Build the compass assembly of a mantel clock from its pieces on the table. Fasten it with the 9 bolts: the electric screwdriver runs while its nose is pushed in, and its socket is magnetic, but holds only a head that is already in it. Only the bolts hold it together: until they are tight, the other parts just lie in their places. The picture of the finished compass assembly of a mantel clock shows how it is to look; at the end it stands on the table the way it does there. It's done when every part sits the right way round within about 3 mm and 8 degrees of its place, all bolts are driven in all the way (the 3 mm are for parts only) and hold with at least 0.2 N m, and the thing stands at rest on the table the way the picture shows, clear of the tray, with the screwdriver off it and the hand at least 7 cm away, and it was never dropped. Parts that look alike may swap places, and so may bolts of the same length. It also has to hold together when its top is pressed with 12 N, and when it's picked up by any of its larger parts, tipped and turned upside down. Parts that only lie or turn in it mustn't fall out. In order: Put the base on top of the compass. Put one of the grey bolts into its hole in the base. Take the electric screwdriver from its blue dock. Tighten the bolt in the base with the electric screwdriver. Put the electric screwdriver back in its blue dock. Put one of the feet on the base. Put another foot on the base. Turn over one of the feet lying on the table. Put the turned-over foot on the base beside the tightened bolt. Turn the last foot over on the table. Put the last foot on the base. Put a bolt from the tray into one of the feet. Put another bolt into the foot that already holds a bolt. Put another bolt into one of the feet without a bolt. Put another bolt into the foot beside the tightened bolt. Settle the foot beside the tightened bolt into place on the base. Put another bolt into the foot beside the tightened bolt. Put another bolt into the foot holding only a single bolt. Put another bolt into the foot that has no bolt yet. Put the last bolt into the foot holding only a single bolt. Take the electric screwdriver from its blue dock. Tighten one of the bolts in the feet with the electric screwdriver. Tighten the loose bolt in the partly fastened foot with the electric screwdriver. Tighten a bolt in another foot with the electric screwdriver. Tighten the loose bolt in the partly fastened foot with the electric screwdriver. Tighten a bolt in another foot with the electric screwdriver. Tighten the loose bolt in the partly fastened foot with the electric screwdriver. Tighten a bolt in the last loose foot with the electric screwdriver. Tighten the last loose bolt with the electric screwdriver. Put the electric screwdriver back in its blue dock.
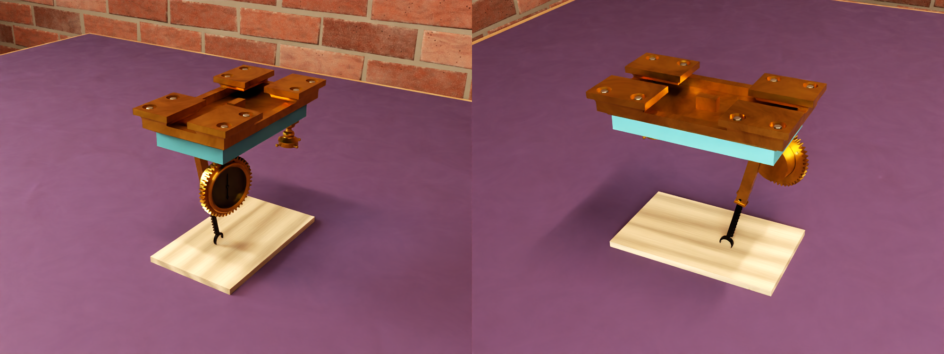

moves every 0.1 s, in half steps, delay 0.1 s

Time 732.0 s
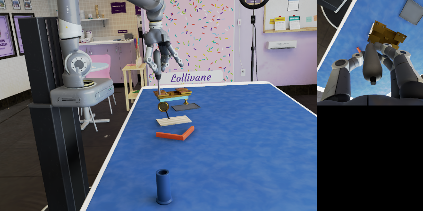C517 R496554582502600502583497556017t500480676i530518677m500521677r470608670e404447582

R499504497
hold
R501506498
R500506500
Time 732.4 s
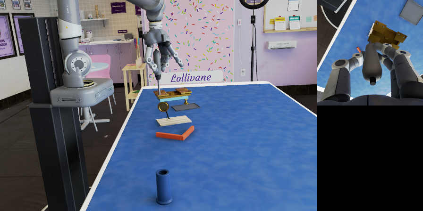C517 R496555582502600502583497556017t500480676i530518677m500521677r470608670e404447582

hold
hold
hold
R500506500
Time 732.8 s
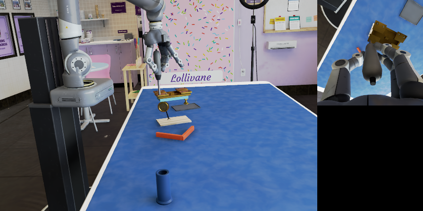C517 R496555582502600503583497556017t500480676i530518677m500521677r470608670e404447582

hold
R502506501
R502506501
R500506500
